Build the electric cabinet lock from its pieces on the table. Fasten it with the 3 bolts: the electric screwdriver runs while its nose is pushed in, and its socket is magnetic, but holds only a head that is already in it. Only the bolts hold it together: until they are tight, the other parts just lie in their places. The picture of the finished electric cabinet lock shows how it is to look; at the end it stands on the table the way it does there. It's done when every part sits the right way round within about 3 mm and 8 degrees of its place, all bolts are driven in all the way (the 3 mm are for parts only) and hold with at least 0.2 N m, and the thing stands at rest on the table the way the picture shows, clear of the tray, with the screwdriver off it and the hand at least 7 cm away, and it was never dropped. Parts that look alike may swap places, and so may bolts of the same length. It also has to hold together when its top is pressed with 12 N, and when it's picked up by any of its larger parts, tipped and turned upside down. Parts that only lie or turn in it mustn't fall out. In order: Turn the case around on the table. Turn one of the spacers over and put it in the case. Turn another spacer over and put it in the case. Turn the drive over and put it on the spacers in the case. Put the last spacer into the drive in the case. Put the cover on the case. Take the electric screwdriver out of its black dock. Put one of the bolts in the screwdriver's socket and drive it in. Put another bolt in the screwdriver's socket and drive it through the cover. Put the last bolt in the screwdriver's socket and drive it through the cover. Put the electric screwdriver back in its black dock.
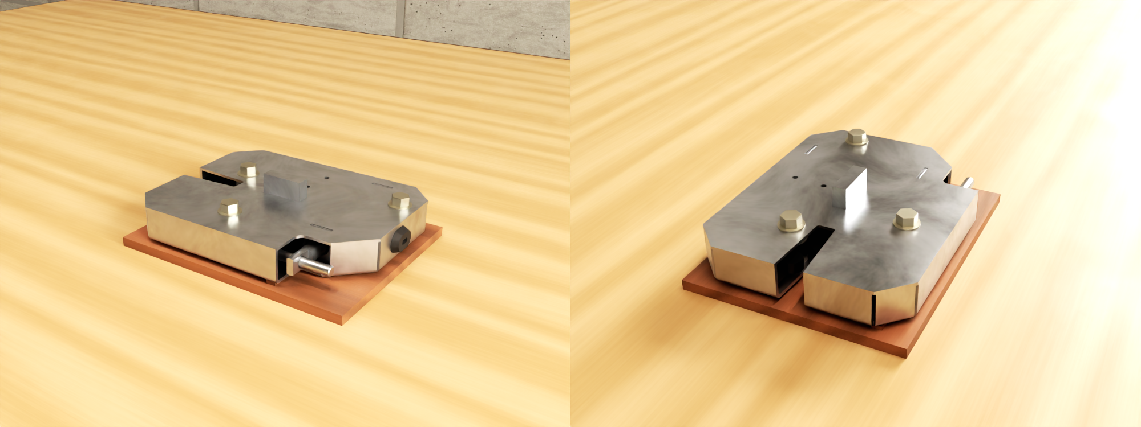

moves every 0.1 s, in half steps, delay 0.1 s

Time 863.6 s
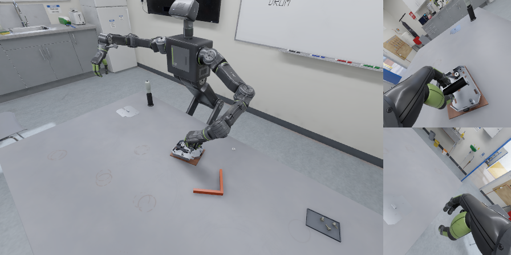C539 R351620542500600500456500410037t515521624i524573625m506573625r490540566l479539559e382589635 L506664412489599506592512462014t516469624i524440626m507439625r490457556l478458551e572611459

L504520502
L502508502
L500498502498500500500
hold
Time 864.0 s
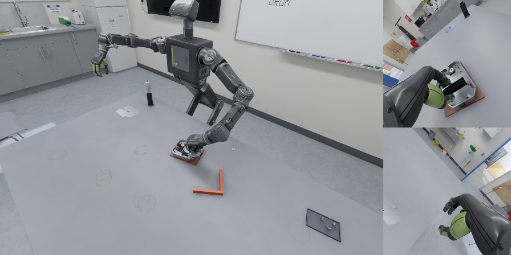C539 R351620542500600500456500410037t515521624i524573625m506573625r490540566l479539559e382589635 L507669412489599504590512458014t516469624i525440626m507439625r490457556l478458551e571613459

hold
hold
hold
Lt503477492
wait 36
L502500502502500502500
L502504502502502504500
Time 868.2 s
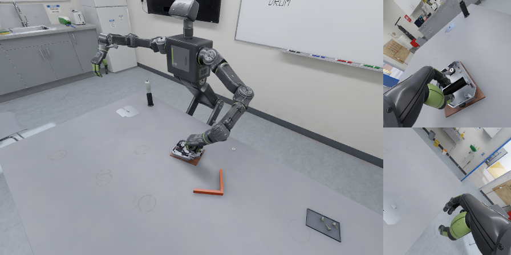C539 R351620542500600500455500410037t515521624i524573625m506573625r490540566l479539559e382589635 L506669412489599503590512458014t516469624i525440626m507439625r490457556l478458551e571613459

L504506500504502504500
L504506500504502504500
L502504500
L502504502502500502500
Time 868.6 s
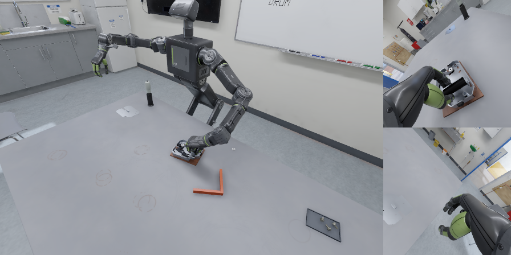C539 R351620542500600500455500410037t515521624i524573625m506573625r490540566l479539559e382589635 L507671412485599505589515457014t516469624i525440626m507439625r490457556l478458551e570614459

L500502502
L500500502
hold
L502500502
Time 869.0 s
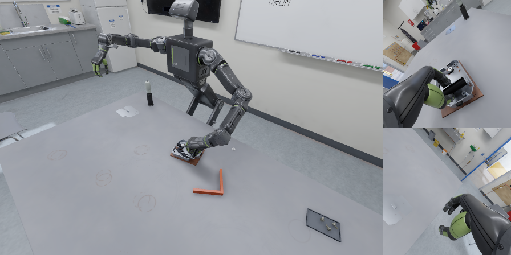C539 R351620542500600500455500410037t515521624i524573625m506573625r490540566l479539559e382589635 L507672412485599506589516457014t516469624i525440626m507439625r490457556l478458551e569615459

hold
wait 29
L500498502
hold
L500500502i497515494
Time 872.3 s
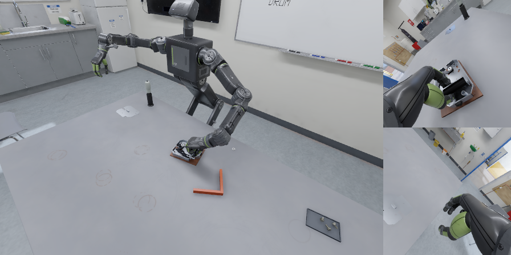C539 R351620542500600500455500410037t515521624i524573625m506573625r490540566l479539559e382589635 L507673412485599506589516458014t516469624i525440626m507440625r490457556l478458551e569615459

L500500500
hold
hold
hold
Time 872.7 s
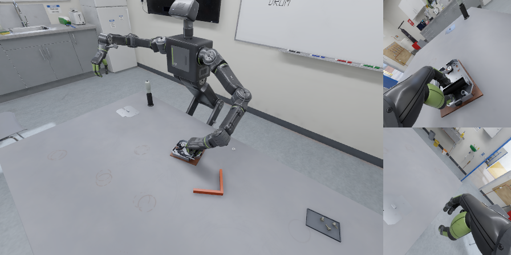C539 R351620542500600500455500410037t515521624i524573625m506573625r490540566l479539559e382589635 L507673412485599506589516458014t516469624i525440626m507440625r490457556l478458551e569616459

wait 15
Li497514495
hold
hold
hold
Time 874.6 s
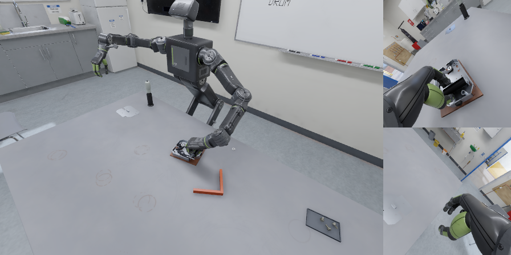C539 R351620542500600500455500410037t515521624i524573625m506573625r490540566l479539559e382589635 L507673412485599506589516458014t516469624i525440626m507439625r490457556l478458551e569616459

hold
hold
Lt504477492
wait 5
L502500502
L502502502498500498500
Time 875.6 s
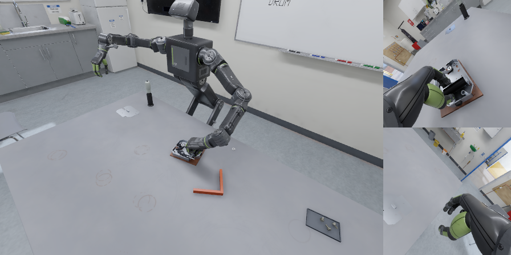C539 R351620542500600500455500410037t515521624i524573625m506573625r490540566l479539559e382589635 L507673412485599506589516457014t517469624i525440626m507440625r490457556l478458551e569616459

L500504502497500494500e502490498
L500504504495500489500
L500504504493500487500t502477492
L500506504493500489500
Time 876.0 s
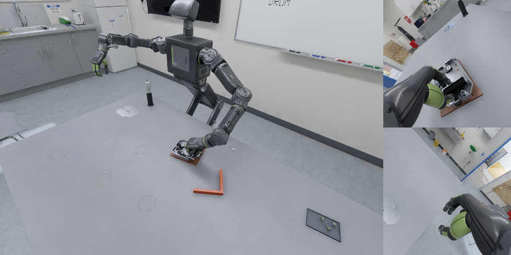C539 R351620542500600500455500410037t515521624i524573625m506573625r490540566l479539559e382589635 L506674412489599504590511457014t517469624i525440626m507440625r490457556l478458551e569614459

L500506504497500494500
hold
R502498500
L500498500500500500500
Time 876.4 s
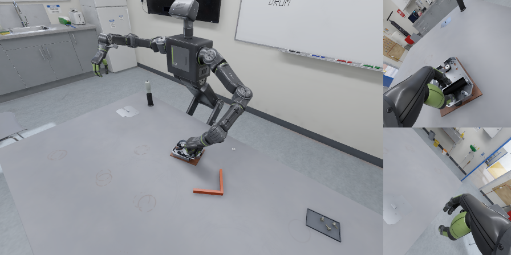C539 R351620542500600500455500410037t515521624i524573625m506573625r490540566l479539559e382589635 L506674412495600501590505457014t516469624i525440626m507440625r490457556l478458551e570613459

hold
hold
hold
hold
hold
hold
hold
Lm499508497
hold
hold
Lm499508497
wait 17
Li497515494
L500500500502500498500t502476491
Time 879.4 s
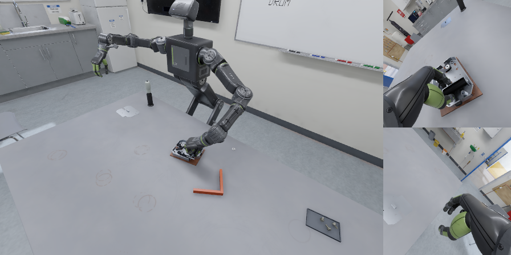C539 R351620542500600500455500410037t515521624i524573625m506573625r490540566l479539559e382589635 L506674412495600501590505457014t516469625i525440626m506440625r490457556l478458551e570613459

L500502500504500498500
L500504500506502497500
L500506500507502495500
L500506500506500497500
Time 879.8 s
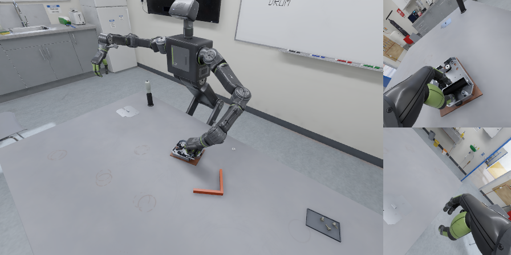C539 R351620542500600500455500410037t515521624i524573625m506573625r490540566l479539559e382589635 L506674412496600504590505457014t517469624i525441626m506440625r490457556l478458551e568614458

hold
hold
L502498500
hold
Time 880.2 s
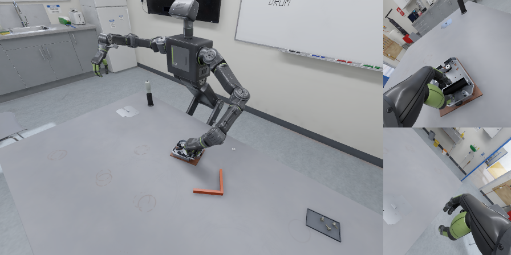C539 R351620542500600500455500410037t515521624i524573625m506573625r490540566l479539559e382589635 L506674412497600506590505457014t516469624i525440626m506440625r490457556l478458551e566614457

hold
Lt501477492
hold
hold
hold
hold
hold
hold
hold
hold
hold
hold
hold
hold
Li496515494
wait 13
Lt501480493i497513495m500506497
Lt500491498i499505498m500503499
Lt500501500i500499500m500499500
Lt500503500i500497500m500498500
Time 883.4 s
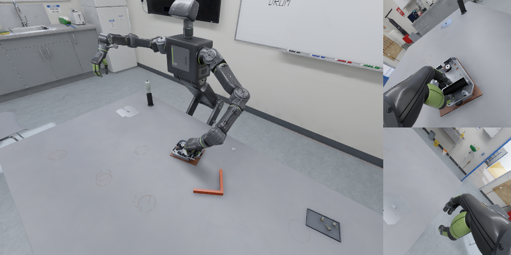C539 R351620542500600500455500410037t515521624i524573625m506573625r490540566l479539559e382589635 L506674412497600506590505457015t516469624i525439626m507439625r490457556l478458551e566614457

Lt500505500i500496500m500496500
L500500502
hold
hold
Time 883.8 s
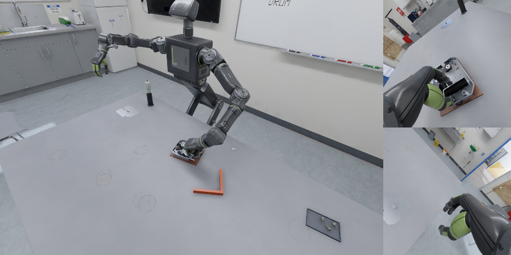C539 R351620542500600500455500410037t515521624i524573625m506573625r490540566l479539559e382589635 L506674412497600506590505457023t516473624i525435626m507435625r490457556l478458551e566614457

Lt500502500
L502490500
L502480500t500502500
L500470500t499499500i500498500r500502502l500501501
L500462500t499498500i499498499r500502506l500501503
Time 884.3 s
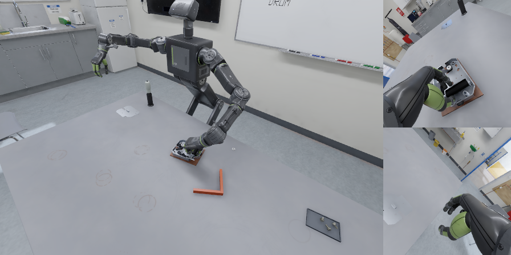C539 R351620542500600500455500410037t515521624i524573625m506573625r490540566l479539559e382589635 L506672412498600507590505457025t516475624i525435626m507435625r490457556l478458551e566614457

L502446500i499499499r500500505l500501503
L502434502r500500503l501502506
L500438502t500499500r500500502l500501503
L498450500r500500502l500500503
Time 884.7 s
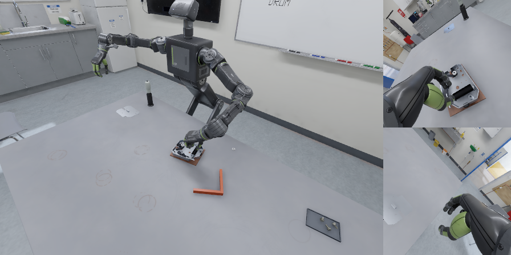C539 R351620542500600500455500410037t515521624i524573625m506573625r490540566l479539559e382589635 L506660412497600506590505457024t515473624i524434625m507435625r490459561l478460556e568610457

L498472500r500500502l500500502
L500488502r500500502
Lr500500502
Lr500500502l501500501
hold
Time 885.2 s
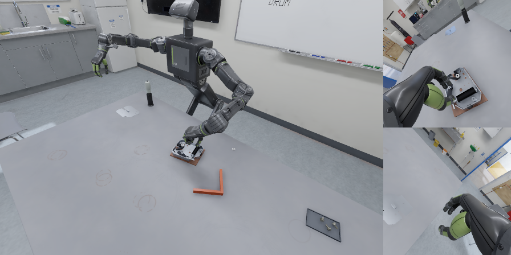C539 R351620542500600500455500410037t515521624i524573625m506573625r490540566l479539559e382589635 L506655412497600506590505457023t515472624i524434625m507435625r490459564l478461559e569608456

Lr500501501
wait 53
Lt500503501i500496502m499501499
Lt499513502i498484503m499512489
Lt499527501i497471501m499519472
Lt500534498i494468497m500517460
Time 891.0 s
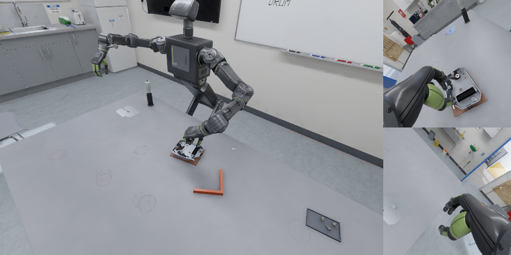C539 R351620542500600500455500410037t515521624i524573625m506573625r490540566l479539559e382589635 L506655412497600506590505457032t515480626i523423628m506442618r490460566l479461559e569608456

Lt500528497i494477496m501510465
Lt501516497i495488497m501502482
Lm500502493
Lm500500495
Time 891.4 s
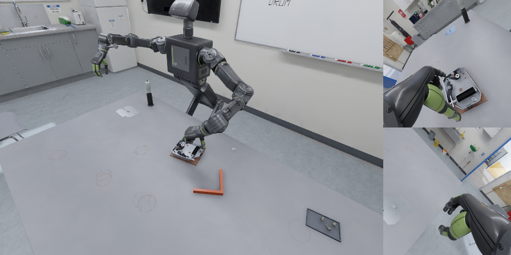C539 R351620542500600500455500410037t515521624i524573625m506573625r490540566l479539559e382589635 L506655412497600506590505457071t515512623i516395624m506456579r490460566l479461559e569608456

hold
hold
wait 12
L502496502t500490501i499506501
L508482503t500484501i499512501
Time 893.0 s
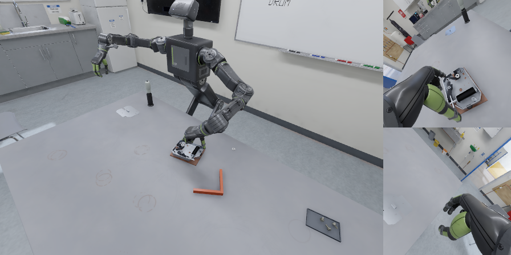C539 R351620542500600500455500410037t515521624i524573625m506573625r490540566l479539559e382589635 L506655412497600506590505457072t515512623i516396624m506456575r490460566l479461559e569608456

L518472504t500485499i500512501
L543484510498504500500t500489494i500507499
L570506519498510500500t500488487i500508490
L588514525498510502500t501489485i500510485
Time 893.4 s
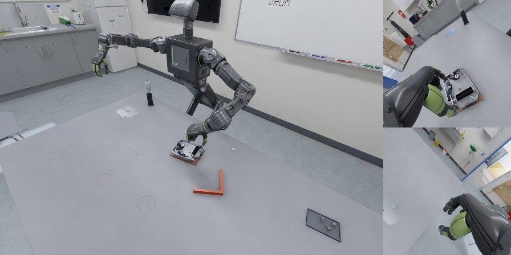C539 R351620542500600500455500410037t515521624i524573625m506573625r490540566l479539559e382589635 L510652413498600506590505456047t515495622i515409626m506456575r490460566l479461559e573605458

L596516526498510502500t501489488i501510483
L598518524498512500500t501488494i501510490
L594518522498512500500t500492497i501510496
L594516522498512500500
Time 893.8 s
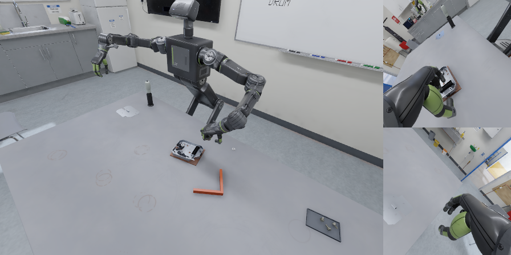C539 R351620542500600500455500410037t515521624i524573625m506573625r490540566l479539559e382589635 L531656418498600504585504448026t517480607i516423608m506456575r490460566l479461559e585597465

L594516522498512500500t500500499i500505500
L592524522498512500500t500501500i500503500
L586536521500512500500
L573550518500510500500t500500501
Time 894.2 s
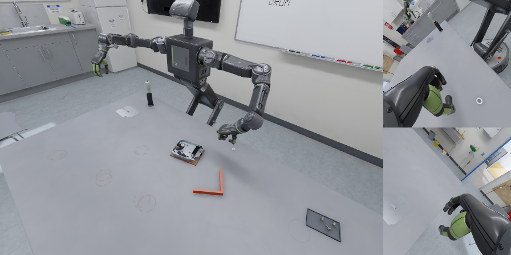C539 R351620542500600500455500410037t515521624i524573625m506573625r490540566l479539559e382589635 L551661423498600502581503441018t517476606i517431608m506456575r490460566l479461559e591586469

L557558514498510500500t501496499i501505498m500500499r500500499l500500499
L533552509498508500500t501491497i502509496m500500497r500500497l500500497
L512540503t501487496i502512495
L502534502t500501501i499496502m500500501r500500501l500500501
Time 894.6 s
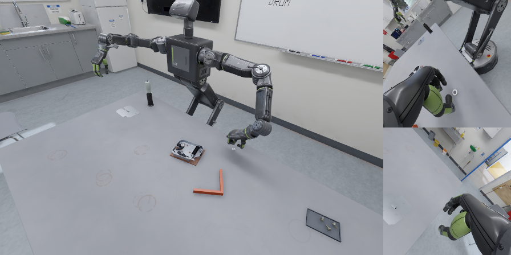C539 R352620542500600500455500410037t515521624i524573625m506573625r490540566l479539559e382589635 L563672426497600501576503435012t517473605i518436606m506456573r490460565l479461558e591588469

L500528504l500500502
L500514504
L500502502r500500501l500500501
hold
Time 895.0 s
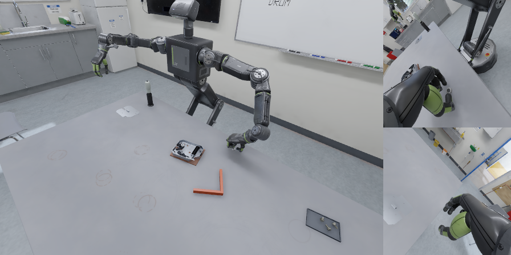C539 R351620542500600500455500410037t515521624i524573625m506573625r490540566l479539559e382589635 L564679426497600501576503435014t517473606i517433608m506456574r490460565l479461559e590592468

hold
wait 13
L500504502
L498510502500502500500
L498514502
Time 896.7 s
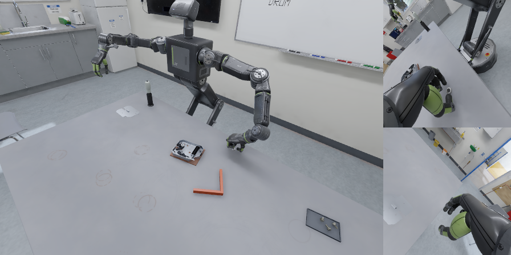C539 R351620542500600500455500410037t515521624i524573625m506573625r490540566l479539559e382589635 L564679426497600501576503435015t517474606i517432608m506456574r490460566l479461559e590593468

L498512500
L500510500
L500508502
L500506502
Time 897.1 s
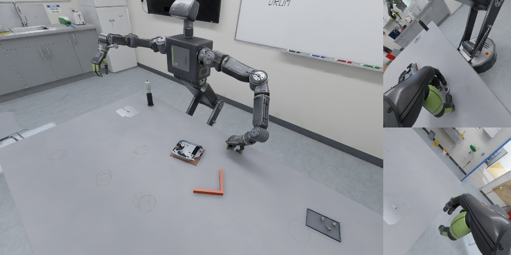C539 R351620542500600500455500410037t515521624i524573625m506573625r490540566l479539559e382589635 L564682426497600501576503435015t517474606i517432608m506456574r490460566l479461559e590595468

hold
L500504502
Lt500497501i500503501
L500502502t500493501
Lt500497499i500503499m500500499r500500499l500500499
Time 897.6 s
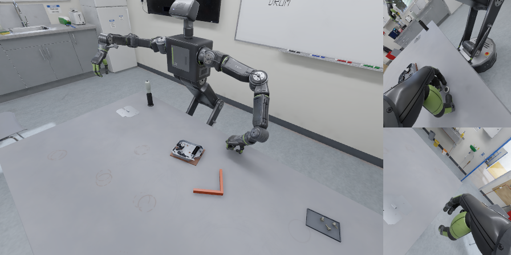C539 R351620542500600500455500410037t515521624i524573625m506573625r490540566l479539559e382589635 L564682426497600501576503435013t517473606i517433608m506456574r490460566l479461559e589596468

Lt501496498i501505498m500500497r500500497l500500497
Lt501496498i501506498l501500497
Lm500500497r500500497
Lt500496499i500503499m500500497r500500497l501499498
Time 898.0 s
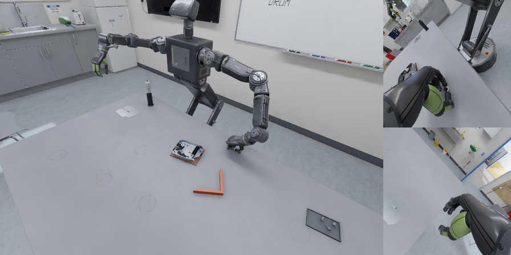C539 R351620542500600500455500410037t515521624i524573625m506573625r490540566l479539559e382589635 L564682426497600501576503435005t518467605i518438606m506457571r490460563l479461557e589596468

Li500503499m500500497l501499498
Lt500496499i500504499m500500497r500500497l500500498
L500502502i501504499m500500497r500499497l500500498
Lt501495499i501505499m500500497l500500498
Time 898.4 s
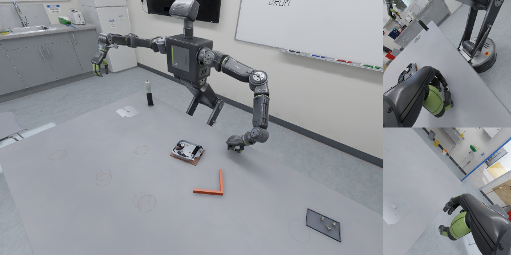C539 R351620542500600500455500410037t515521624i524573625m506573625r490540566l479539559e382589635 L564682426497600501576503435004t518466605i518439606m506456568r490460560l479460554e589596468

Lm500500497r500499497l500499498
Lm500500497r500499498l500499498
Lm500499498e502508504
Lr500499499l500499499
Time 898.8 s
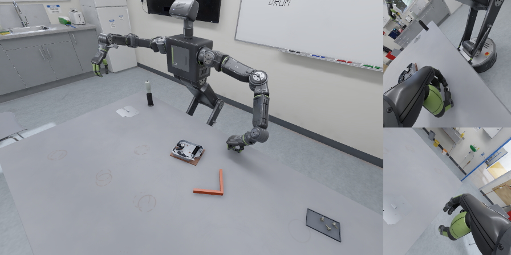C539 R351620542500600500455500410037t515521624i524573625m506573625r490540566l479539559e382589635 L563682426497600501575503434004t518466605i518439607m506456564r490459557l478459552e589596468

Lm500499499r500499499
hold
Lr500499499
L502502500
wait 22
L502494500
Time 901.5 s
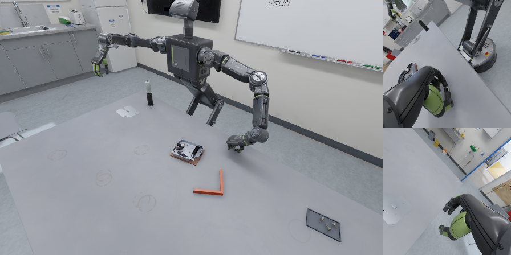C539 R351620542500600500455500410037t515521624i524573625m506573625r490540566l479539559e382589635 L564682426497600501575503434004t518466605i518439607m506455563r490457556l478458551e590597469

L502484500
L500472500t501494498i501506498
L496462500500498500500
L484446498500494500500
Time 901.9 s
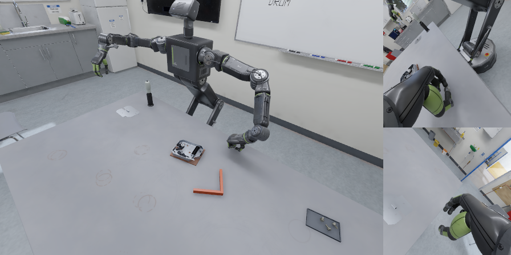C539 R352620542500600500455500410037t515521624i524573625m506573625r490540566l479539559e382589635 L564678426498600501576503435004t518466606i519439607m506455563r490457556l478458551e590594469

L466432499500492502500
L440438494500492500500
L415454487500490500500
L401476484500490502500
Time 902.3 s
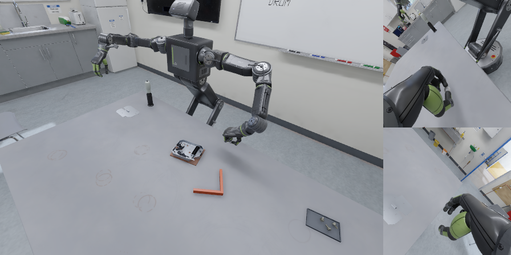C539 R351620542500600500455500410037t515521624i524573625m506573625r490540566l479539559e382589635 L554666425498600501579502439004t518466606i519440608m506455563r490457556l478458551e591585469

L399490484500490502500
L397498483500490500500
L395500483500490500500
L395502483498490500500
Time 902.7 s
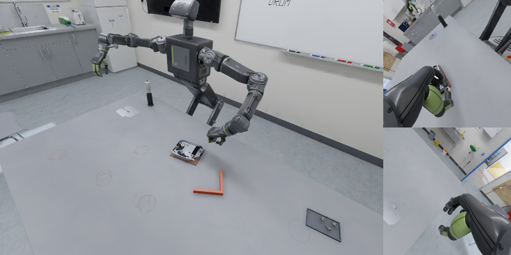C539 R351620542500600500455500410037t515521624i524573625m506573625r490540566l479539559e382589635 L532664420497600501584503445004t518466606i519440608m506455563r490457556l478458551e588597467

L398500479498490500500
L400498478500492502500
L402498478500492502500
L404506480498490500500
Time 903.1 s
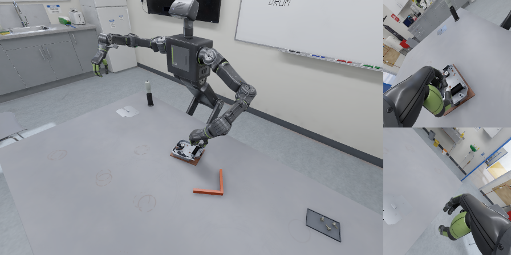C539 R351620542500600500455500410037t515521624i524573625m506573625r490540566l479539559e382589635 L509664415497600502587504451004t518466606i519440608m506455563r490457556l478458551e574611461

L409514483498490500500
L437522489498492502500
L470526495
L494526499
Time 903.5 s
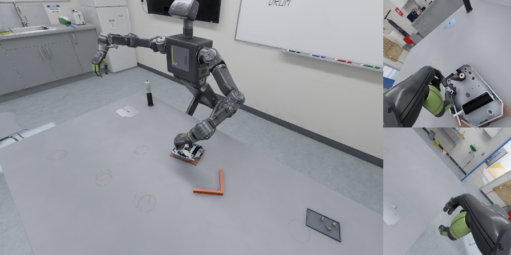C539 R351620542500600500455500410037t515521624i524573625m506573625r490540566l479539559e382589635 L492668412497600501590503457004t518466606i519440608m506455563r490457556l478458551e560618456

L502522502
L504514502
hold
hold
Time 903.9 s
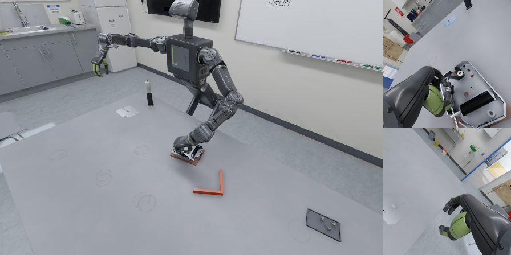C539 R351620542500600500455500410037t515521624i524573625m506573625r490540566l479539559e382588635 L492673412497600500590503457004t518466606i519440608m506455563r490457556l478458551e558620457

hold
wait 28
L500500500500500496500
L498502500501500494500
L498504502500500496500
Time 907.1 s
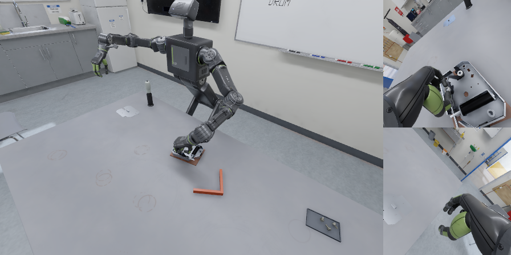C539 R351620542500600500455500410037t515521624i524573625m506573625r490540566l479539559e382589635 L492673412498600501590502457004t518466606i519440608m506455563r490457556l478458551e558620457

L502506502
L504504502500498498500
L502502500
L502502500500500500500
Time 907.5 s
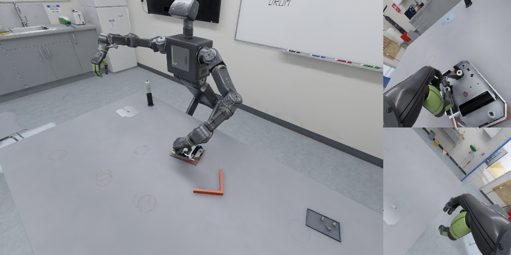C539 R351620542500600500455500410037t515521624i524573625m506573625r490540566l479539559e382589635 L492674412500600501590500457004t518466606i519440608m506455563r490457556l478458551e557620457

L500502502
L500502502
hold
hold
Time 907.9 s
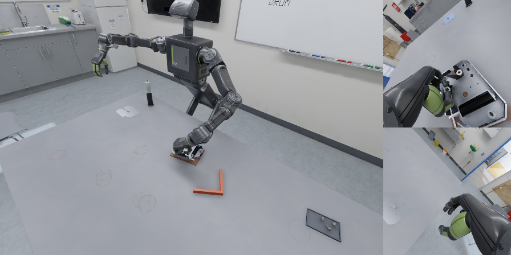C539 R351620542500600500455500410037t515521624i524573625m506573625r490540566l479539559e382589635 L492675412500600501590500457004t518466606i519440608m506455563r490457556l478458551e557620457

hold
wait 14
L502500500502500498500
L502498500507500495500
L502496500513500489500
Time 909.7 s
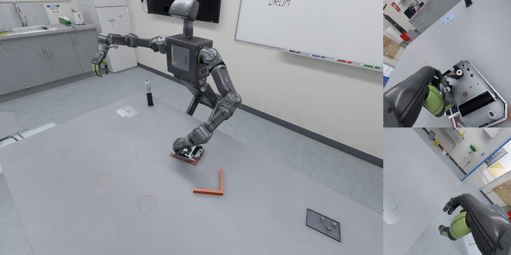C539 R351620542500600500455500410037t515521624i524573625m506573625r490540566l479539559e382589635 L492675412501600503590500457004t518466606i519440608m506455563r490457556l478458551e556620456

L500496498520500486500
L498496498522500484500
L498496498516500486500
L500496500511500491500
